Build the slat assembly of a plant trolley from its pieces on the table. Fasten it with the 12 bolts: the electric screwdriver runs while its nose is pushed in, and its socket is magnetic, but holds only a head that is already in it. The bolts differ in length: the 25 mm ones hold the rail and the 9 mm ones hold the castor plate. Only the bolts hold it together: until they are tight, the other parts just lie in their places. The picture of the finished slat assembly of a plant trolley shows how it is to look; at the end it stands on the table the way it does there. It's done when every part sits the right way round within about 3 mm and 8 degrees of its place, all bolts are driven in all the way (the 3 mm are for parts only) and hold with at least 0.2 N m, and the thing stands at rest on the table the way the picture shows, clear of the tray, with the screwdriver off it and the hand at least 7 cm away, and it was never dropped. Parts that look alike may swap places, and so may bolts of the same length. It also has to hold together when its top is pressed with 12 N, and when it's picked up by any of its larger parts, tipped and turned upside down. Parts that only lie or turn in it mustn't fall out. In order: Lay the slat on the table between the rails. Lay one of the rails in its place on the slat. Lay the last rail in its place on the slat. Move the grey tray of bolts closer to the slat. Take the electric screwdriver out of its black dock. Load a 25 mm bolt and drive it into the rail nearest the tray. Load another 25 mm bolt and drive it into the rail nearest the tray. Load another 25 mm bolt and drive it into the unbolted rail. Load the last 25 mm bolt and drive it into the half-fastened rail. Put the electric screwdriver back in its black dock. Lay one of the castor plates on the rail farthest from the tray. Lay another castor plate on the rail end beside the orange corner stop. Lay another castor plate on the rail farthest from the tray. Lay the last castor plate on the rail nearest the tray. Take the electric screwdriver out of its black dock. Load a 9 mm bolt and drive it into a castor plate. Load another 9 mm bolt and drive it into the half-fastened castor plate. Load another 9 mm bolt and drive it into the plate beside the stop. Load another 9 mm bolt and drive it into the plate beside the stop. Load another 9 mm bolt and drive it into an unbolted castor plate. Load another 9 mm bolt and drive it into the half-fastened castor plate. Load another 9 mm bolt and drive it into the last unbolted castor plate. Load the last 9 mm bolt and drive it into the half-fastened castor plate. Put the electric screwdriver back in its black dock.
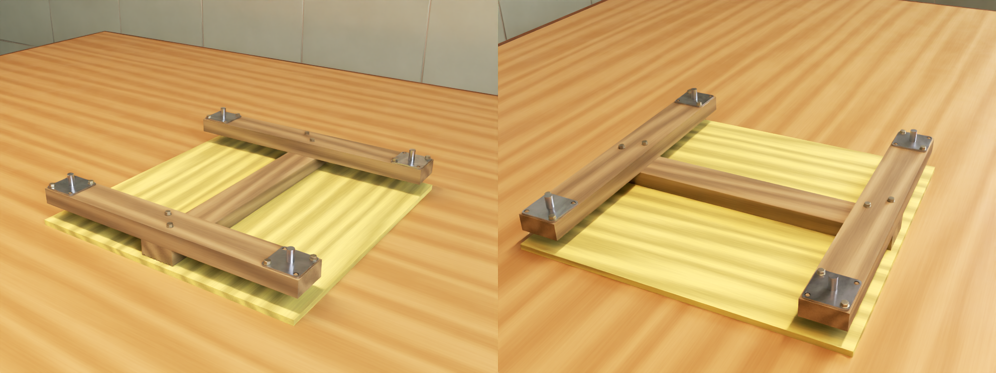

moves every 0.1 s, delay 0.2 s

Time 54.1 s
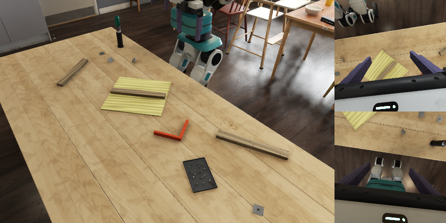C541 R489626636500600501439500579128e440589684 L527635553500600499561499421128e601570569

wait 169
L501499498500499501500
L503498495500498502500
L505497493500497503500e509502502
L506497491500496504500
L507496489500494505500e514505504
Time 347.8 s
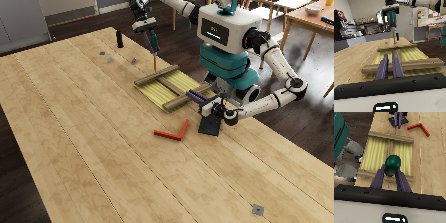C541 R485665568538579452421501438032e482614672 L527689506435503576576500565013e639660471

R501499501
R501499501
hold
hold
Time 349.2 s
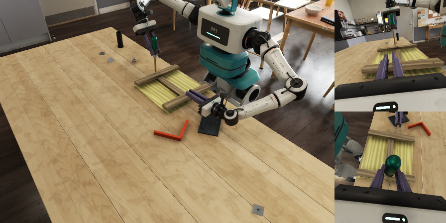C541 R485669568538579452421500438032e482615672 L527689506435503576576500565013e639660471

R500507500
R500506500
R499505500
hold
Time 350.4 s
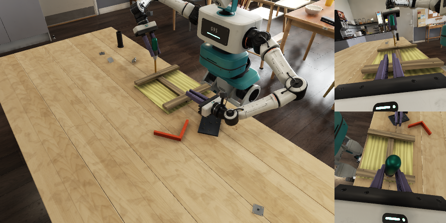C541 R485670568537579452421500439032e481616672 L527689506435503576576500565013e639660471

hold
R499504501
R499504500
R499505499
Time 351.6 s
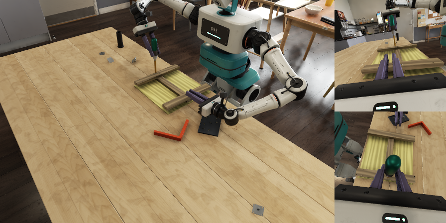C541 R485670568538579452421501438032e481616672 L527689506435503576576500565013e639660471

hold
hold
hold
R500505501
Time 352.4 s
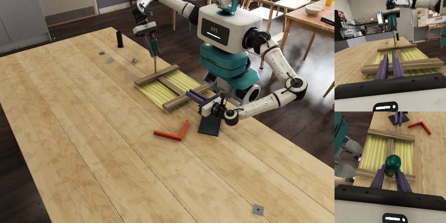C541 R485671568538579451421500439032e481617673 L527689506435503576576500565013e639660471

R500505501
hold
R500506501
hold
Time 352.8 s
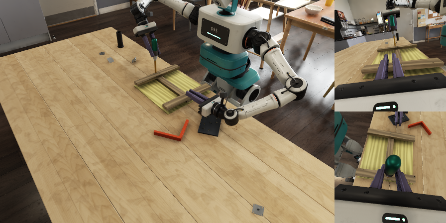C541 R485671568538579451421500439032e481617673 L527689506435503576576500565013e639660471

hold
hold
hold
hold
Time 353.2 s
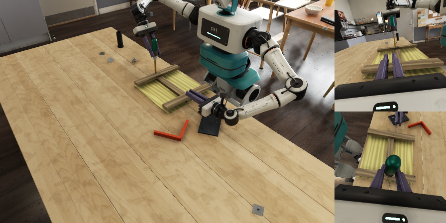C541 R485671568538579451421500439032e481617673 L527689506435503576576500565013e639660471

R500506500
hold
hold
R500506501
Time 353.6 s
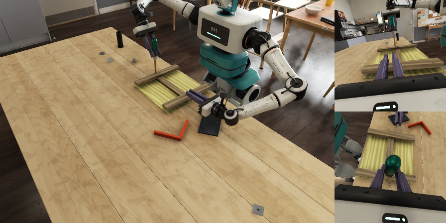C541 R485671568538579452421500439032e481617672 L527689506435503576576500565013e639660471

hold
hold
hold
hold
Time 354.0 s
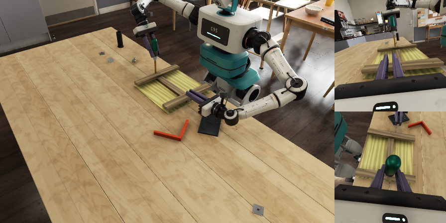C541 R485671568538579451421500439032e481617673 L527689506435503576576500565013e639660471

R500506500
hold
R500506501
R500507501
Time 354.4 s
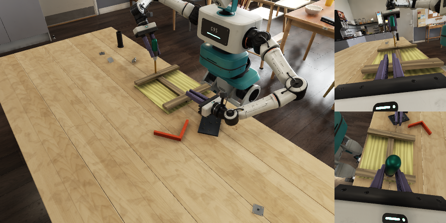C541 R485671568538579452421500439032e481617672 L527689506435503576576500565013e639660471

hold
hold
hold
hold
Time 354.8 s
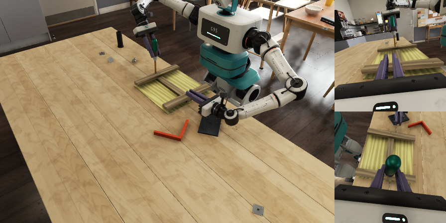C541 R485672568538579451421500439032e481617673 L527689506435503576576500565013e639660471

R499506501
R499507501
hold
hold
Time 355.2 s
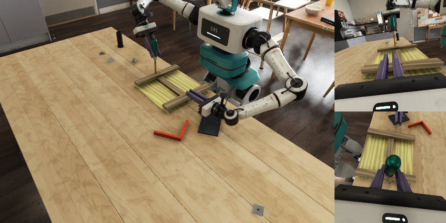C541 R485672568538579452422500438032e481617672 L527689506435503576576500565013e639660471

hold
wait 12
R499505501
R499503500501498501500
R500500500501497501500
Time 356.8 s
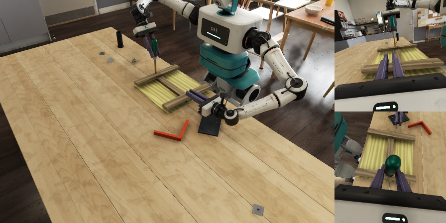C541 R485672568538579451421500438032e481617673 L527689506435503576576500565013e639660471

R500499500501497501500
R500498500
R500498499
R500496500
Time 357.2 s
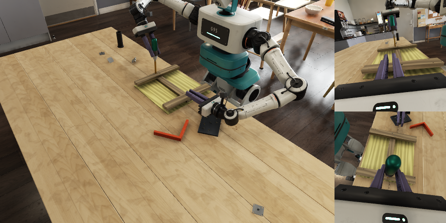C541 R485671568540579453424500435032e481616671 L527689506435503576576500565013e639660471

R499493501
R499493501
R500497500500499500500
hold
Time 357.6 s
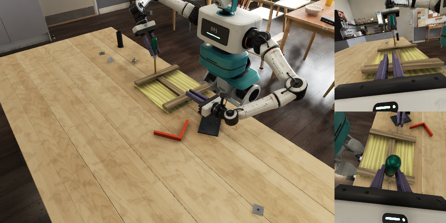C541 R485669568539579454424500436032e481616671 L527689506435503576576500565013e639660471

hold
hold
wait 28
R499498502499499501500
R497496505499497503500
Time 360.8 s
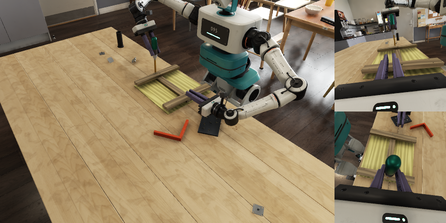C541 R485669568540579454424500435032e481616671 L527689506435503576576500565013e639660471

R493492511499493507500
R487490518498487512500
R482490526497481516500
R479492532498476519500
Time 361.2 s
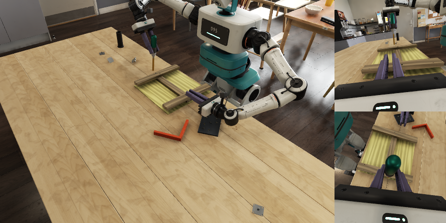C541 R482666573536583457433491427032e482616673 L527689506435503576576500565013e639660471

R477492535498473521500
R476492536499471522500
R475492537500470521500e506500510
R474492538502470520500
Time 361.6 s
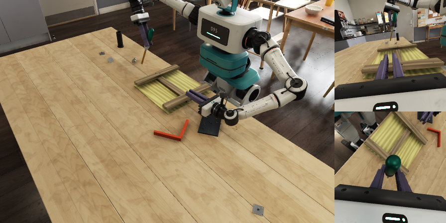C541 R472663588524591466473472408032e484618679 L527689506435503576576500565013e639660471

R474492538503469519500
R474492538504468518500
R475492540506468517500
R475493541507468516500
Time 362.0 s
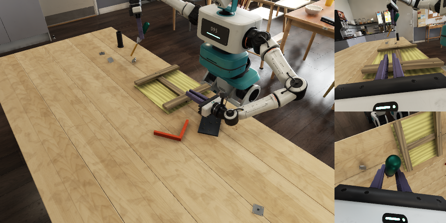C541 R462660603512596476520474406032e486618682 L527689506435503576576500565013e639660471

R475493540508468515500e506503509
R474493540509468514500
R474492539511467513500
R473490538512467512500
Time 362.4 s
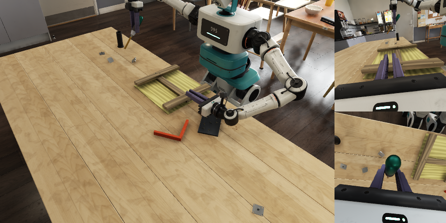C541 R451657621497599488567493426032e488621686 L527689506435503576576500565013e639660471

R472490538513468511500
R472491540514468510500
R473491540516468508500e505503507
R476491540517468508500
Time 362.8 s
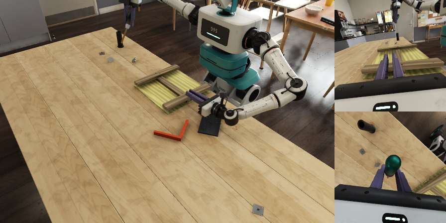C541 R437653640481598502595519474032e490624690 L527689506435503576576500565013e640660471

R477491540518468507500
R476491540519469506500
R474491539521470504500
R473491538522471504500
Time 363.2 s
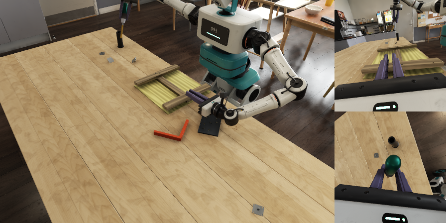C541 R428650656469594513594528521032e492626693 L527689506435503576576500565013e639660471

R474492537522472503500
R476493535522473502500
R480495530520477501500
R484497525517482501500
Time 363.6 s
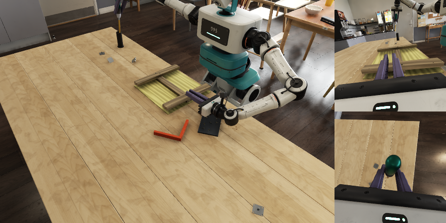C541 R416647675455585527570514570032e494631696 L527689506435503576576500565013e639660471

R489500517511488501500
R493501509506494500500
R497500503503497500500
hold
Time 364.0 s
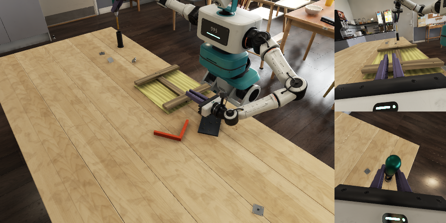C541 R411647682450580532555501583032e495634697 L527689506435503576576500565013e639660471

hold
hold
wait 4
R500502500
R501506499
